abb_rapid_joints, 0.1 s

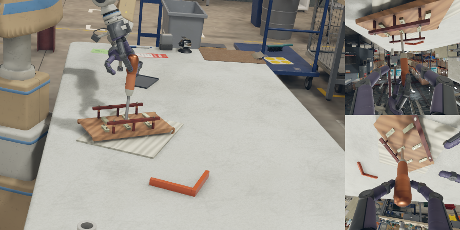R joints 112 8 -117 99 -66 -11 81, 484 -135 223, 46 -6 -88, -13 98 -13, 29, tips 0 -23 145, 0 23 146. L joints 69 25 -117 98 20 -14 -21, 433 -48 174, 43 -85 -31, 89 46 0, 60, tips 0 38 146, 0 -38 147. Torso joints 533. Base. Camera 1030 -1779 739, -22 91 -36, 96 27 9
T_ROB_R: MoveAbsJ [111.9,7.6,-117.4,99.4,-66.4,-11.0,81.4], vmax, fine, tool0;
T_ROB_R: g_MoveTo 28.7;
T_ROB_R: Set_thumb [0.0,-22.7,144.9];
T_ROB_R: Set_index [0.0,22.6,145.5];
T_ROB_L: MoveAbsJ [69.5,24.8,-116.8,98.1,19.9,-13.8,-21.0], vmax, fine, tool0;
T_ROB_L: g_MoveTo 59.7;
T_ROB_L: Set_thumb [0.0,38.4,145.9];
T_ROB_L: Set_index [0.0,-37.9,146.6];
Set_torso [533.3];
Set_base [0.0,0.0,0.0];

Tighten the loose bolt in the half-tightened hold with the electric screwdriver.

T_ROB_R: MoveAbsJ [111.6,17.2,-116.8,103.3,-61.1,-11.7,76.9], vmax, fine, tool0;
T_ROB_R: g_MoveTo 14.0;
T_ROB_R: Set_thumb [0.0,-0.8,136.4];
T_ROB_R: Set_index [0.0,-9.8,131.3];
T_ROB_L: MoveAbsJ [69.5,24.8,-116.8,98.2,20.0,-13.8,-21.0], vmax, fine, tool0;
T_ROB_L: g_MoveTo 60.1;
T_ROB_L: Set_thumb [0.0,37.9,145.9];
T_ROB_L: Set_index [0.0,-38.2,146.7];
Set_base [-0.1,0.2,0.0];
